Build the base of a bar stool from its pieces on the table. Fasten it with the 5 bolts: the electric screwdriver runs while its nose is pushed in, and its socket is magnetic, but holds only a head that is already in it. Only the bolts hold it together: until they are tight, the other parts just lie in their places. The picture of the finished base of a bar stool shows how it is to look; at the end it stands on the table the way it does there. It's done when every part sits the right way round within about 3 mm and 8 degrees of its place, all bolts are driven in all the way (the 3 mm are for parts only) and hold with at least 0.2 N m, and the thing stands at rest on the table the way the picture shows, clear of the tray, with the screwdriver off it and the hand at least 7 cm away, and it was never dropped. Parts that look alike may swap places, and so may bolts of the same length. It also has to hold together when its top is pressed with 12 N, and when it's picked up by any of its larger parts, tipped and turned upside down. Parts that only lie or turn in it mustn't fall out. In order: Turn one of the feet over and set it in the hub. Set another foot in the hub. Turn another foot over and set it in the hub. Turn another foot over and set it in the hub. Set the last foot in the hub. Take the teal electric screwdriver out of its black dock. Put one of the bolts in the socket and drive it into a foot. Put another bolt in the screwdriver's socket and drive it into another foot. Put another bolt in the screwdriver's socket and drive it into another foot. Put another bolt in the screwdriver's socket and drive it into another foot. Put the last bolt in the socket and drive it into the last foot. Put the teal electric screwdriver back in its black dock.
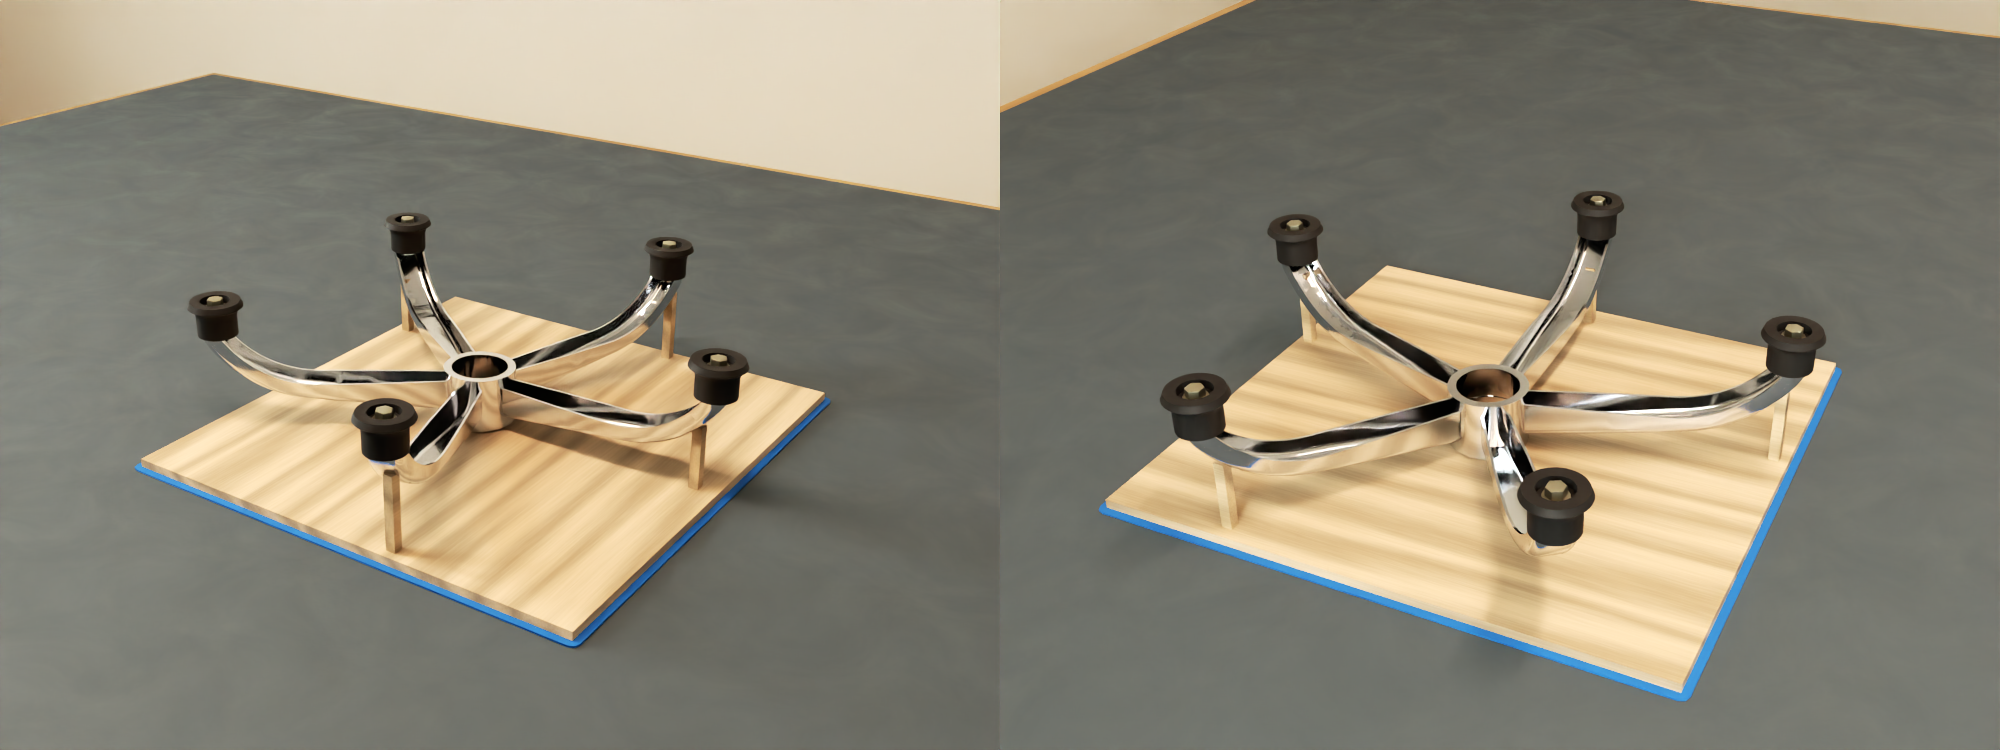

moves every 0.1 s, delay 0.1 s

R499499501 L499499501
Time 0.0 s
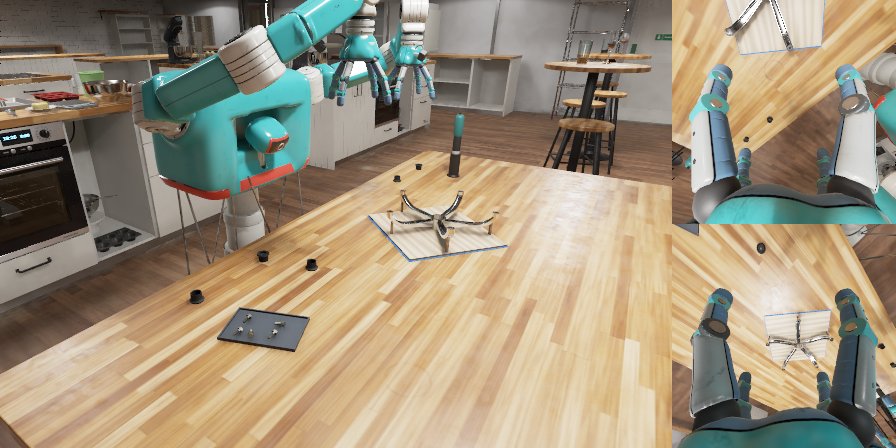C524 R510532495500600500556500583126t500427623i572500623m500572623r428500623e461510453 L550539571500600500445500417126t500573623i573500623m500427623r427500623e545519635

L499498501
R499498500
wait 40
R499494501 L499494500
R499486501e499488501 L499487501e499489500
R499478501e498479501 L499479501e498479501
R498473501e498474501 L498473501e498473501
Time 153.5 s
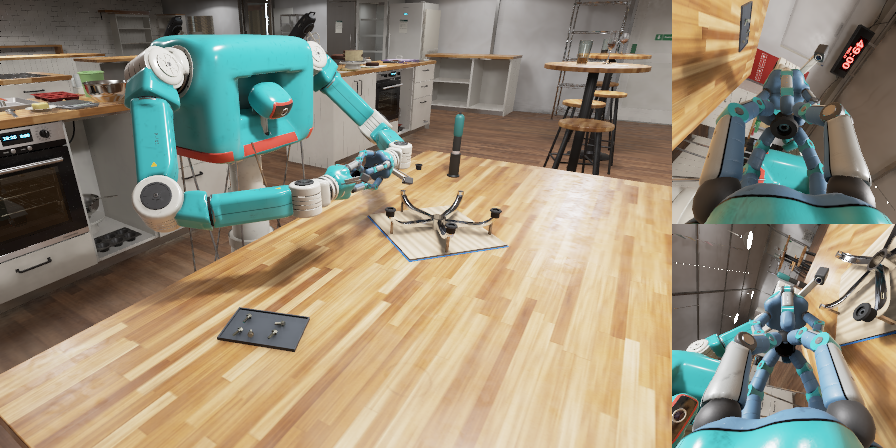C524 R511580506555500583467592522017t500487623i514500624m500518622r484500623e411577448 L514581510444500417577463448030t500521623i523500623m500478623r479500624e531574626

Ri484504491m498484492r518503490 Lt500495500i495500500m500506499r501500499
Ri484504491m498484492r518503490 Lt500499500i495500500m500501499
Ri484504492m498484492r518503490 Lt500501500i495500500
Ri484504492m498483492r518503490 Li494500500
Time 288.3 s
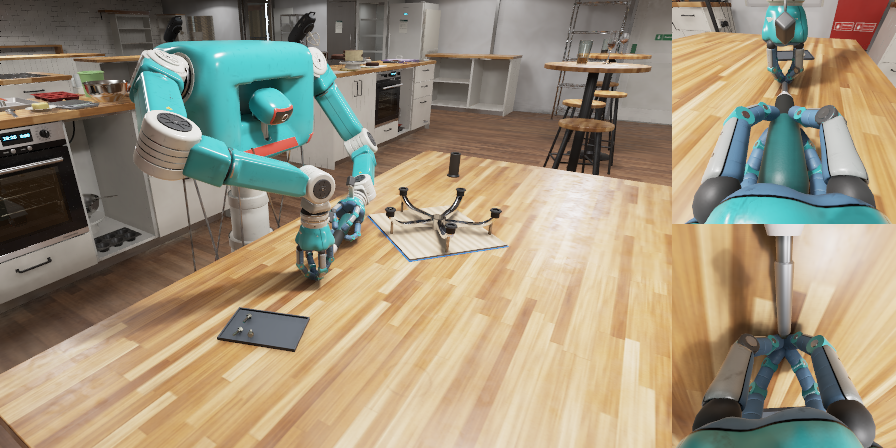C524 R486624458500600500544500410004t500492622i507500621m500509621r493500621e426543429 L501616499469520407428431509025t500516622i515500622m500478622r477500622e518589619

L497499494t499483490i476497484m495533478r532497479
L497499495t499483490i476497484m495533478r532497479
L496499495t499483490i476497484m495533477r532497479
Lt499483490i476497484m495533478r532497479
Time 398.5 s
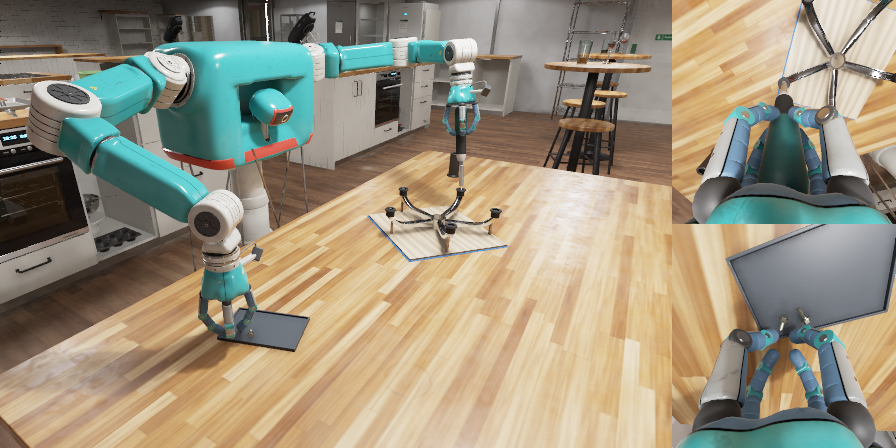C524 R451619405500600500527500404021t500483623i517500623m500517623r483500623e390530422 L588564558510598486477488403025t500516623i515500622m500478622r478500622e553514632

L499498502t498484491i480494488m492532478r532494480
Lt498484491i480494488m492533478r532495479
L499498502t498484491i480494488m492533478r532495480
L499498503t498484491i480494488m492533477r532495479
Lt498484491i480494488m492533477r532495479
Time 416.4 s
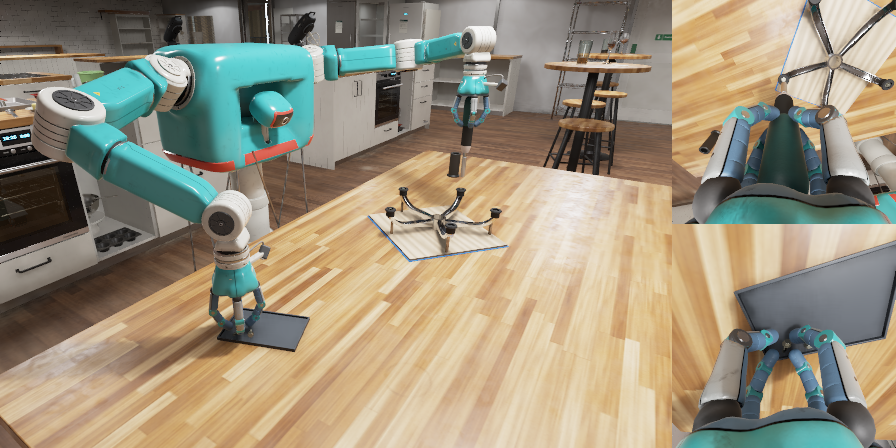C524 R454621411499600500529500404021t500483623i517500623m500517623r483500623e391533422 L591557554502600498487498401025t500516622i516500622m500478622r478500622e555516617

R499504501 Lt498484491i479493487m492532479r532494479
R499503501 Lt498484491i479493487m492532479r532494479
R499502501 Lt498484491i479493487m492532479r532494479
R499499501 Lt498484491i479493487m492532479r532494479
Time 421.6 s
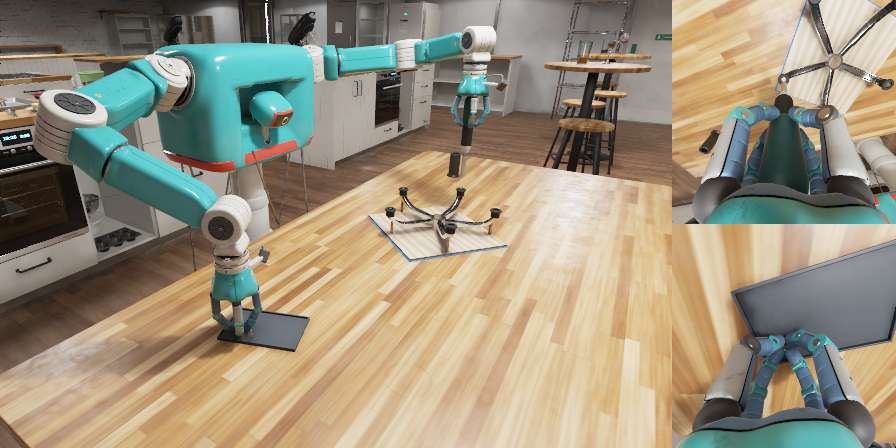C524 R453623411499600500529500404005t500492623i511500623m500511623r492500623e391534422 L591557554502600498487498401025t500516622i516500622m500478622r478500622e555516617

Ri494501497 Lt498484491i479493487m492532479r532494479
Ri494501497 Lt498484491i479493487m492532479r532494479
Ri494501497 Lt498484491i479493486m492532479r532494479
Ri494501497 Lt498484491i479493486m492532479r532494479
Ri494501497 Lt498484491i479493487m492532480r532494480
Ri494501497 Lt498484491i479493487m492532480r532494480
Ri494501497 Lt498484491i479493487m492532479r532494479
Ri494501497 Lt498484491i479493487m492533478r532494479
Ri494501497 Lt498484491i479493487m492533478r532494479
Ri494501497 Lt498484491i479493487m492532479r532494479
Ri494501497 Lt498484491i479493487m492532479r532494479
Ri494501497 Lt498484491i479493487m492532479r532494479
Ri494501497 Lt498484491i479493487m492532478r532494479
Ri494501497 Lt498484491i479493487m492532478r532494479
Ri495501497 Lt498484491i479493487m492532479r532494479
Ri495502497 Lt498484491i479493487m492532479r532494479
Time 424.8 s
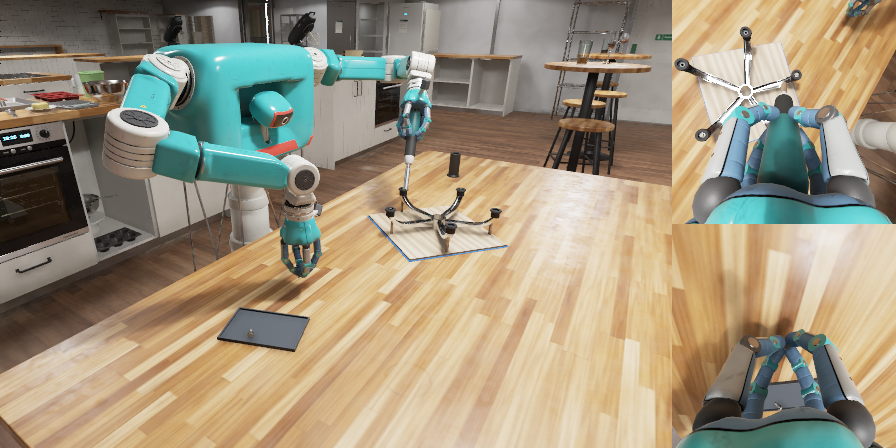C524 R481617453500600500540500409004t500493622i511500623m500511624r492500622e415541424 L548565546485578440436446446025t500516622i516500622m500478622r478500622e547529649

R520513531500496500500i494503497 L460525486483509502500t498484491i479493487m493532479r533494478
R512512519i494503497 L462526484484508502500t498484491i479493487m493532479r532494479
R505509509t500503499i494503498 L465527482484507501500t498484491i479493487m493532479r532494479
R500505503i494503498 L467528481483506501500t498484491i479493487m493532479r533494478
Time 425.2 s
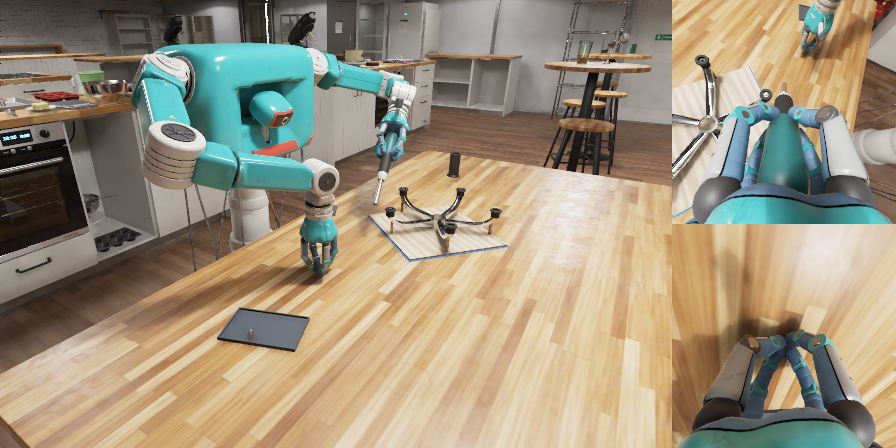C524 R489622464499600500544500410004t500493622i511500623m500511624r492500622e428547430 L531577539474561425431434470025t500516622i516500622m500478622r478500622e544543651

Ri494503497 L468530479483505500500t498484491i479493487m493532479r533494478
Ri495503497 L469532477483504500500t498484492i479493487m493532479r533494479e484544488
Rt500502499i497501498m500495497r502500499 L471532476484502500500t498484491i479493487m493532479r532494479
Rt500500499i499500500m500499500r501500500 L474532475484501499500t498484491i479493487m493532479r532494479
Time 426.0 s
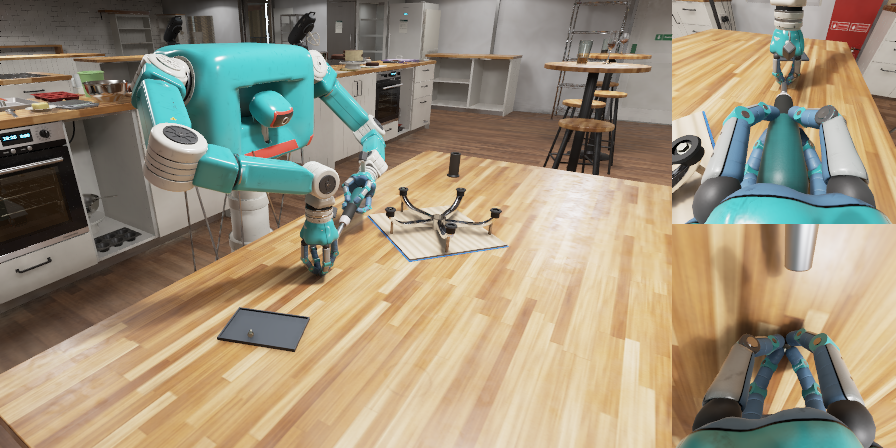C524 R489623464500600500544500410009t500491622i513500623m500513624r491500622e428548431 L508606516468522408430429507025t500516622i515500622m500478622r478500622e526581638

R497497494t500490501i508500500m500508500r490500501 L490516483497500499500t498485491i479493487m493532479r532494479
R497498494i506500500 L493509488t498485491i479493487m493532479r533494478
R497498494i503500500r494500501 L496504492t498485491i479493487m493532479r533494478
R497497493t500498500r497500500 L497501494t498485491i479493487m493532479r533494478
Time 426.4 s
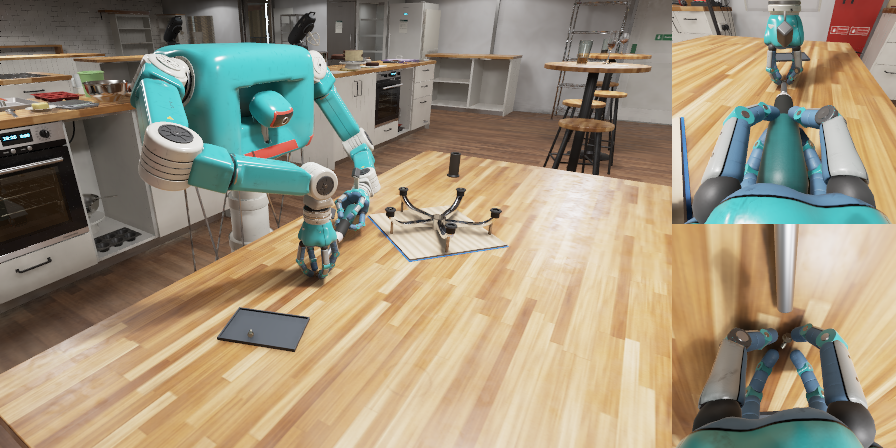C524 R488623462500600500544500410026t500481623i520500623m500520623r481500623e427548430 L504613509468519407429430510025t500516622i515500622m500478622r478500622e516591630

R497498494 L496500494t498485491i479493487m493532479r532494479
L496499493t498485491i479493487m493532479r532494479
L497499493t498485491i479493487m493532479r533494478
L497499494t498485491i479493487m493532479r533494478
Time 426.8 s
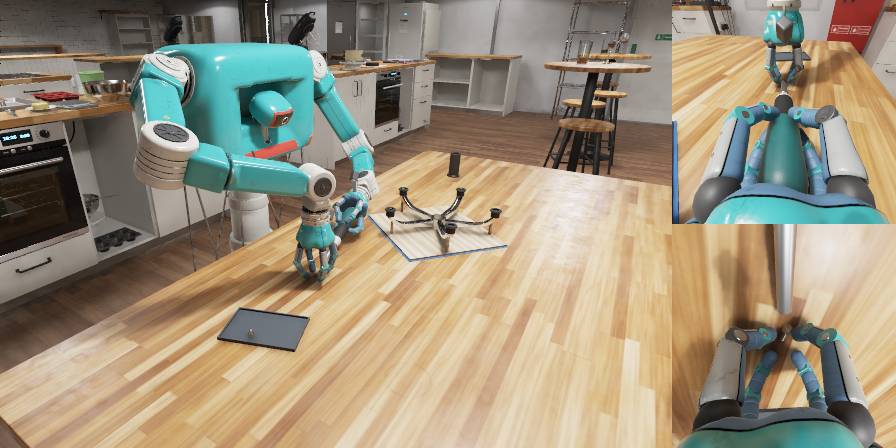C524 R487623460500600500544500410028t500480623i521500623m500521624r480500623e425547429 L503614506468519407429430510025t500516622i515500622m500478622r478500622e516592627

L497499495t498485491i479493487m493532479r533494478
Lt498485491i479493487m493532479r532494479
Lt498485491i479493487m493532479r532494479
Lt498485491i479493487m493532478r533494478
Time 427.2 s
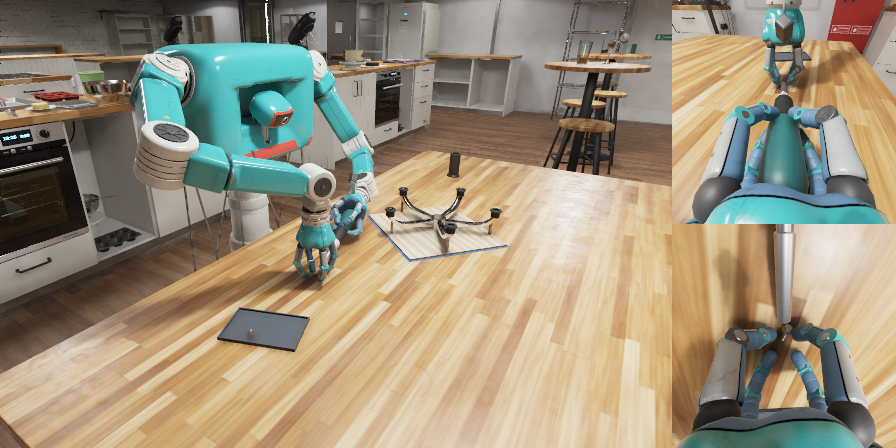C524 R487623460500600500544500410028t500480623i521500623m500521624r479500623e425547429 L502615504468519407429430510025t500516622i515500622m500478622r478500622e516592625

Lt498485491i479493487m493532478r533494478
Lt498485491i479493487m493532479r533494478
Lt498485492i479493487m493532479r532494479
L500499501t498485492i479493487m493532479r532494479
L500501501t498485491i479493487m493532478r533494478
L499502501t498485491i479493487m493533478r533494478
L499502501t498485491i479493487m493532478r533494478
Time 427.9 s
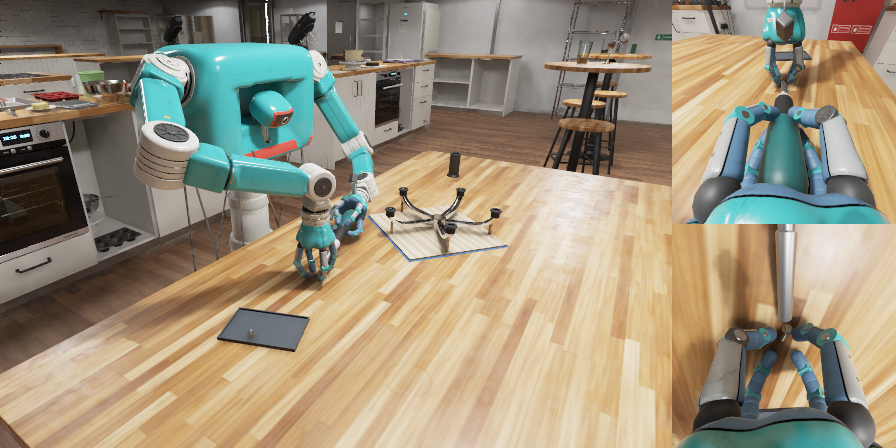C524 R487623460500600500544500410028t500480623i521500623m500521624r479500623e425547429 L502615504468519407429430510025t500516622i515500622m500478622r478500622e515593625

L500502501t498485491i479493487m493532479r532494479
L500503501t498485491i479493487m493532478r533494478
L499498500t498485491i479493487m493533478r533494478
L499496500t498485491i479493487m493533477r533494478
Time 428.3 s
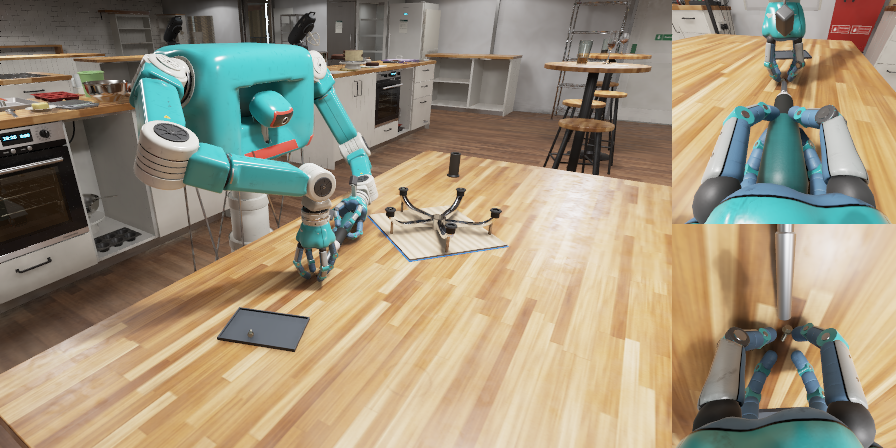C524 R487623460500600500544500410028t500480623i521500623m500521624r479500623e425547429 L502617504468518407429430511025t500516622i516500622m500478622r478500622e513594625

Lt498485491i479493487m493532478r532494478
Lt498485492i479493487m493532479r532494479
Lt498485492i479493487m493532479r532494479
Lt498485491i479493487m493533478r532494478
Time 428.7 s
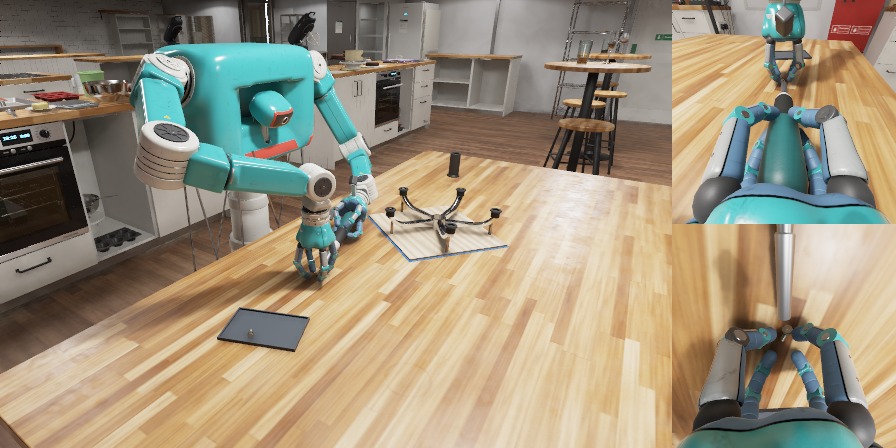C524 R487623460500600500544500410028t500480623i521500623m500521624r479500623e425547429 L502616504468518407429430510025t500516622i516500622m500478622r478500622e513594625

Lt498485491i479493487m493533478r533494478
Lt498485491i479493487m493533478r532494478
Lt498485492i479493487m493532479r532494479
Lt498485492i479493487m493532479r532494479
Lt498485491i479493487m493533478r532494478
Lt498485491i479493487m493533478r532494478
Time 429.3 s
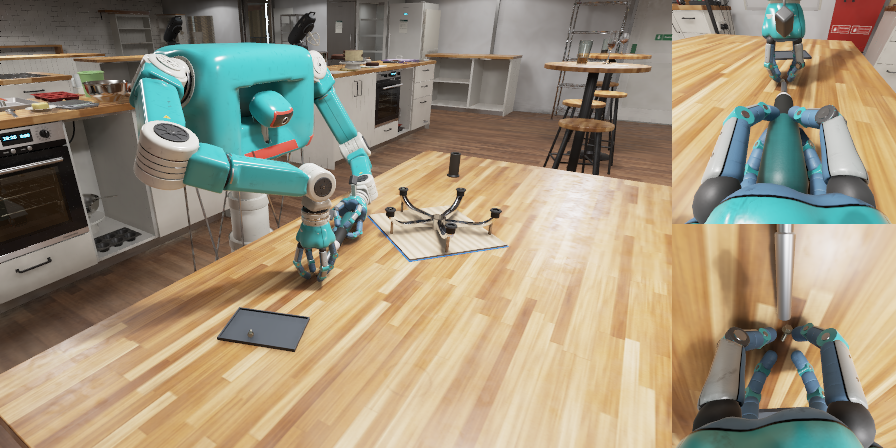C524 R487623460500600500544500410028t500480623i521500623m500521624r479500623e425547429 L502616504468518407429430510025t500516622i516500622m500478622r478500622e514594625

Lt498485491i479493487m493533478r532494478
Lt498485491i479493487m493532478r532494479
Lt498485491i479493487m493532478r532494479
Lt498485491i479493487m493532478r532494479
Lt498485492i479493487m493533478r532494479
Lt498485492i479493487m493533478r532494479
Lt498485492i479493487m493532479r532494479
Lt498485491i479493487m493532478r532494479
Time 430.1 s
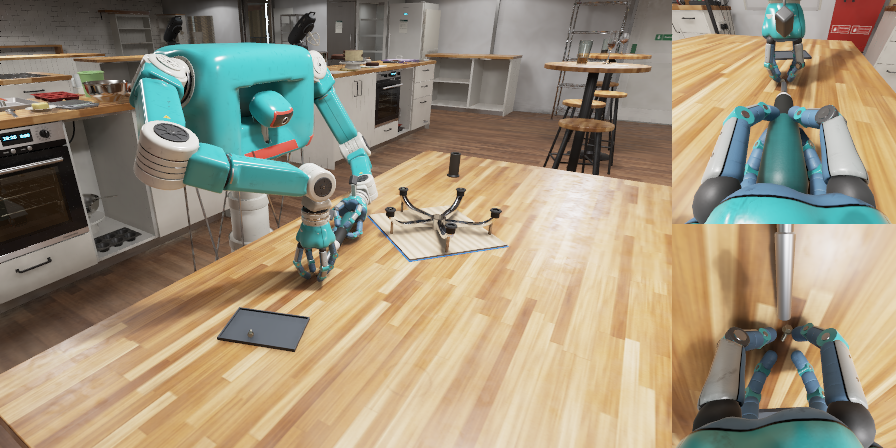C524 R487623460500600500544500410028t500480623i521500623m500521624r479500623e425547429 L502616504468518407429430510025t500516622i516500622m500478622r478500622e514594625

Lt498485491i479493487m493533478r532494479
R499499501 Lt498485492i479493487m493533478r532494479
R498500502t500501500i499500500m500498500r501500500 Lt498485492i479493487m493533479r532494479
R498501502t500505500i494500500m500494500r509500500 Lt498485492i479493487m493532479r532494479
Rr510500500 Lt498485491i479493487m493533478r532494479
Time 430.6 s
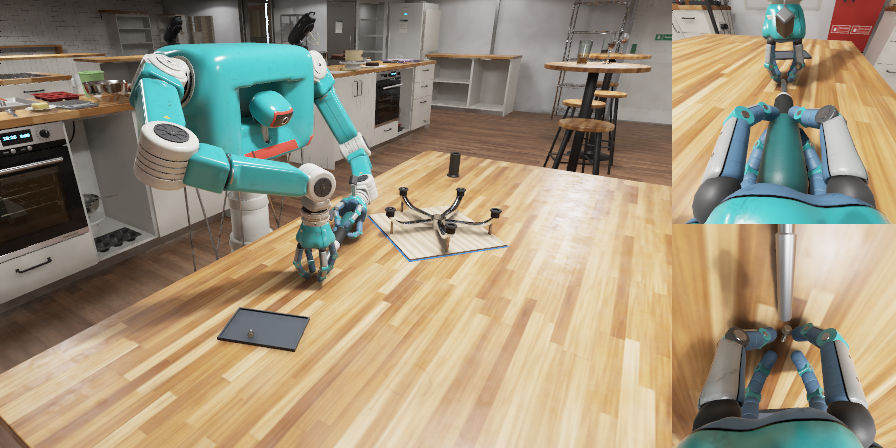C524 R487623460500600500544500410028t500480623i521500623m500521624r480500623e425547429 L502616504468518407429430510025t500516622i516500622m500478622r478500622e514594625

R499498501t500505500i494500500m500494500r505500500 Lt498485491i479493487m493533478r532494479
Rt500505500i494500500m500494500r505500500 Lt498485492i479493487m493533478r532494479
Rt500505500i495500500m500495500 Lt498485492i479493487m493533478r532494479
Rt500503498i494500497m500494497r506500497 Lt498485492i479493487m493532479r532494479
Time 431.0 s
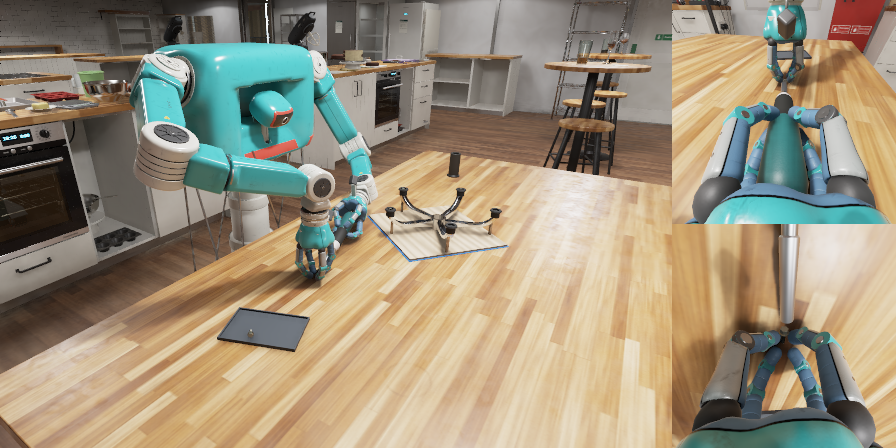C524 R486624460500600500544500410017t500485623i515500624m500515624r487500623e425547429 L502616504468518407429430510025t500516622i516500622m500478622r478500622e514594625

Rt500504498i493500497m500493497r508500497 Lt498485491i479493487m493532478r532494479
Rt500501500i499500500m500499500r501500500 Lt498485491i479493487m493533478r532494479
Rt500501500i498500499m500497499r502500499 Lt498485492i479493487m493533478r532494479
Rt500502499i497500498m500496498r503500498 Lt498485492i479493487m493533478r532494479
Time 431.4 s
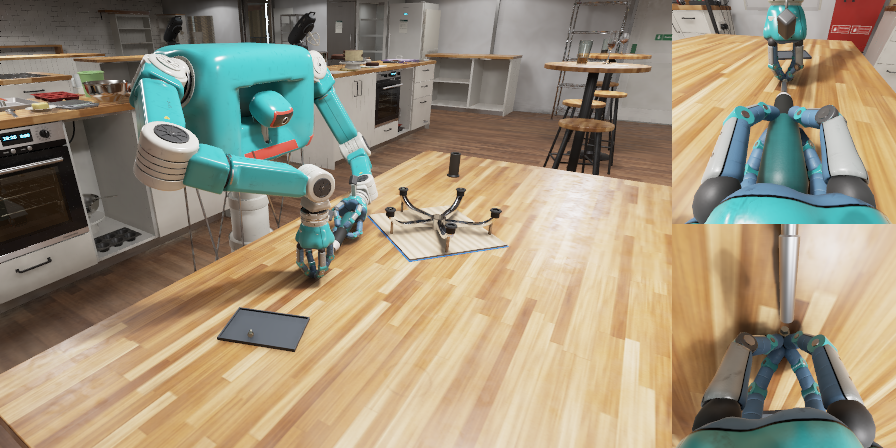C524 R486624460500600500544500410006t500490622i508500622m500509622r492500622e425547429 L502616504468518407429430510025t500516622i516500622m500478622r478500622e514594625

Ri496500498 Lt498485492i479493487m493532479r532494479
Lt498485491i479493487m493533478r532494479
Rr503500499 Lt498485492i479493487m493533478r532494479
Lt498485492i479493487m493533478r532494479
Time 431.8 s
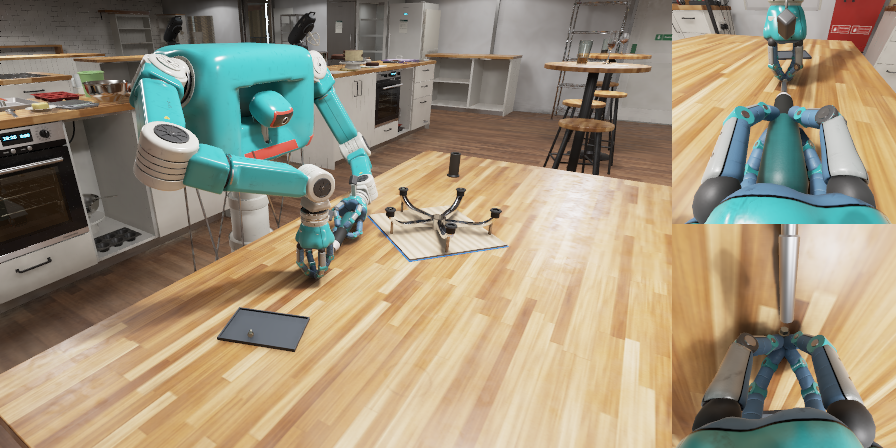C524 R486624460500600500544500410004t500491622i508500621m500508622r493500621e425547429 L502616504468518407429430510025t500516622i516500622m500478622r478500622e514594625

Lt498485491i479493487m493533478r532494479
Lt498485491i479493487m493533478r532494479
Lt498485491i479493487m493533478r532494479
Lt498485492i479493487m493532478r532494479
Lt498485492i479493487m493532478r532494479
Lt498485492i479493487m493533478r532494479
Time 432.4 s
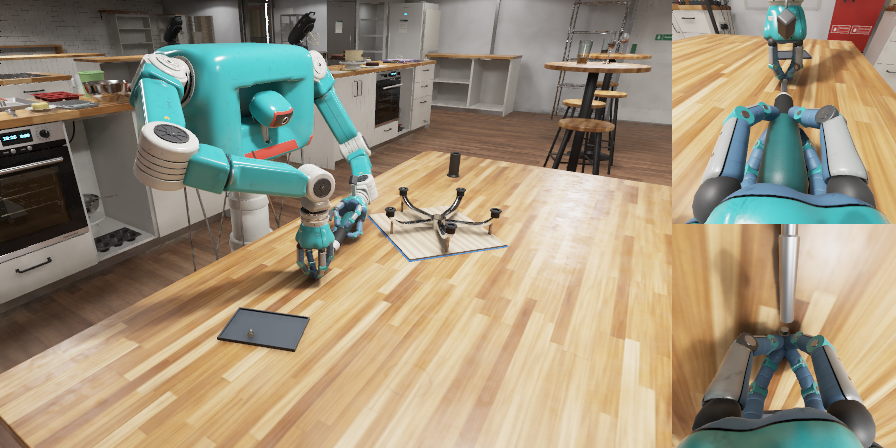C524 R486624460500600500544500410004t500491622i508500622m500508622r493500622e425547429 L502616504468518407429430510025t500516622i516500622m500478622r478500622e514594625

Lt498485492i479493487m493533478r532494479
Lt498485492i479493487m493533478r532494479
Lt498485491i479493487m493533478r532494479
Lt498485491i479493487m493533478r532494479
Lt498485491i479493487m493533478r532494479
Lt498485492i479493487m493533478r532494479
Lt498485492i479493487m493532478r532494479
Lt498485492i479493487m493532478r532494479
Lt498485492i479493487m493533478r532494479
Lt498485492i479493487m493533478r532494479
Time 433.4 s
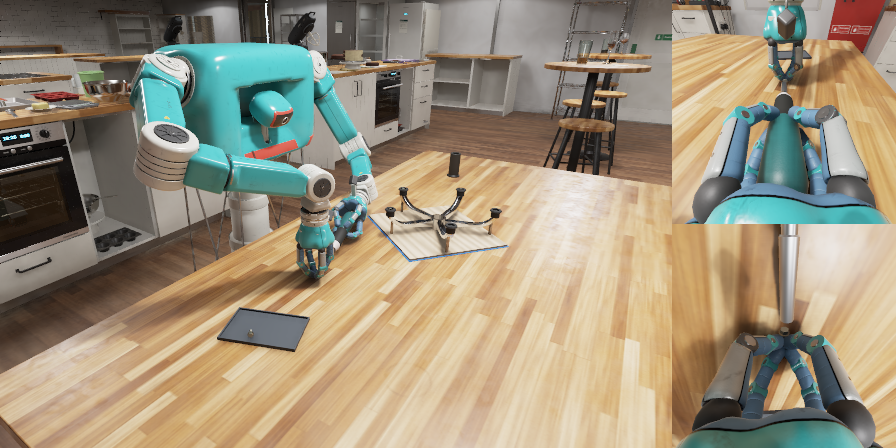C524 R486624460500600500544500410004t500491622i508500622m500508622r493500622e425547429 L502616504468518407429430510025t500516622i516500622m500478622r478500622e514594625

Lt498485492i479493487m493533478r532494479
Lt498485491i479493487m493533478r532494479
Lt498485491i479493487m493533478r532494479
Lt498485492i479493487m493533478r532494479
Lt498485492i479493487m493533478r532494479
Lt498485492i479493487m493533478r532494479
Lt498485492i479493487m493533478r532494479
Lt498485492i479493487m493533478r532494479
Lt498485491i479493487m493533478r532494479
Lt498485491i479493487m493533478r532494479
Lt498485492i479493487m493533478r532494479
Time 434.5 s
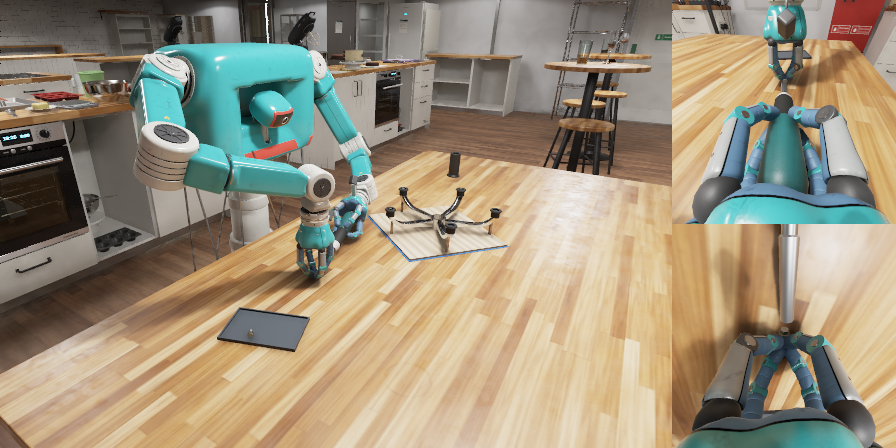C524 R486624460500600500544500410004t500491622i508500622m500508622r493500622e425547429 L502616504468518407429430510025t500516622i516500622m500478622r478500622e514594625

Lt498485492i479493487m493533478r532494479
Lt498485492i479493487m493533478r532494479
Lt498485492i479493487m493533478r532494479
Lt498485492i479493487m493533478r532494479
Lt498485492i479493487m493533478r532494479
Lt498485492i479493487m493533478r532494479
Lt498485492i479493487m493533478r532494479
Lt498485491i479493487m493533478r532494479
Lt498485491i479493487m493533478r532494479
Lt498485492i479493487m493533478r532494479
Lt498485492i479493487m493533478r532494479
Lt498485492i479493487m493533478r532494479
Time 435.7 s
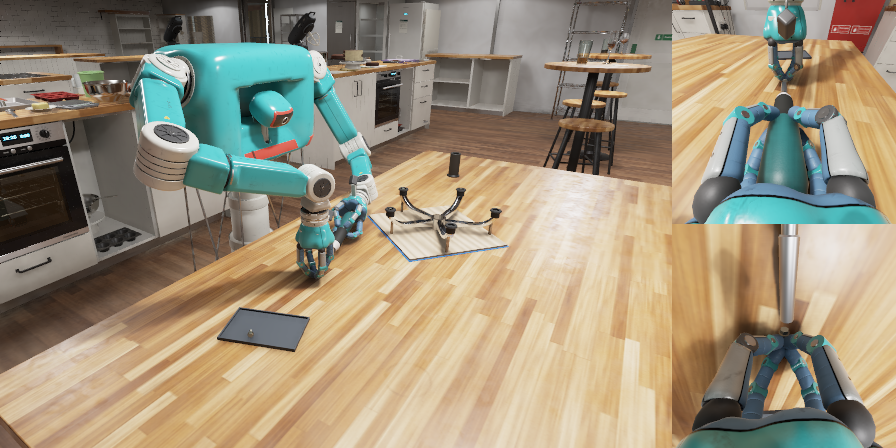C524 R486624460500600500544500410004t500491622i508500622m500508622r493500622e425547429 L502616504468518407429430510025t500516622i516500622m500478622r478500622e514594625

Lt498485492i479493487m493533478r532494479
Lt498485492i479493487m493533478r532494479
Lt498485492i479493487m493533478r532494479
Lt498485492i479493487m493533478r532494479
Lt498485492i479493487m493533478r532494479
Lt498485492i479493487m493533478r532494479
Lt498485491i479493487m493533478r532494479
Lt498485491i479493487m493533478r532494479
Lt498485492i479493487m493533478r532494479
Lt498485492i479493487m493533478r532494479
Lt498485492i479493487m493533478r532494479
Lt498485492i479493487m493533478r532494479
Lt498485492i479493487m493533478r532494479
Lt498485491i479493487m493533478r532494479
Lt498485491i479493487m493533478r532494479
Lt498485492i479493487m493533478r532494479
Lt498485492i479493487m493533478r532494479
L498497498t498485492i479493487m493533478r532494479
L496495496t498485492i479493487m493533478r532494479
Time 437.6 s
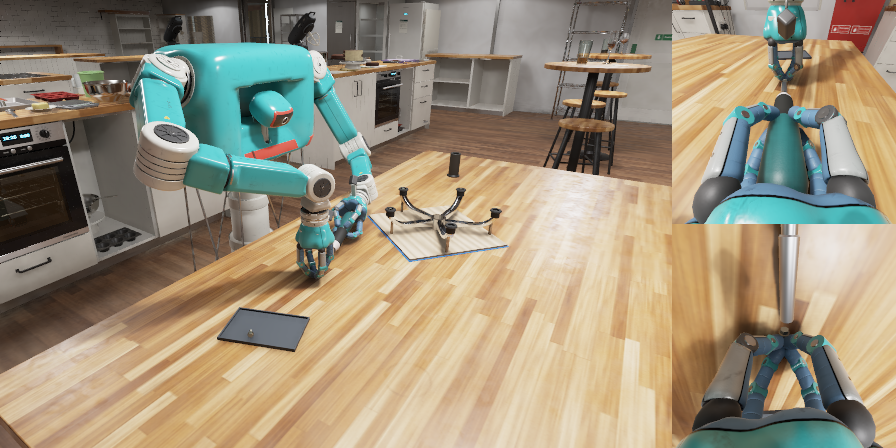C524 R486624460500600500544500410004t500491622i508500622m500508622r493500622e425547429 L502616504468519407429430510025t500516622i516500622m500478622r478500622e514594625

Lt498485491i479493487m493533478r532494479
R500497500 L498497499t498485491i479493487m493532478r532494479
Lt498485491i479493487m493532478r532494479
Lt498485491i479493487m493532478r532494479
